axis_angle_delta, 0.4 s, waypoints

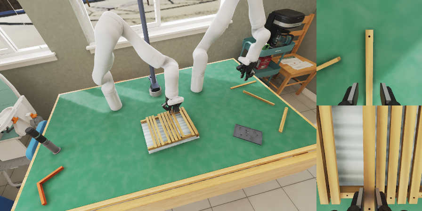R 304 57 92, -5 0 -100, 7 -100 0, 15. L 137 672 89, 0 0 -100, -100 -9 0, 33. Camera 908 -96 795, -69 8 -72, 21 97 -10

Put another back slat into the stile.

right position: -0.2 0.0 -1.2; gripper: 0.0
left position: 0.0 2.5 -4.5; rotation: -0.58 0.67 0.47 0.2
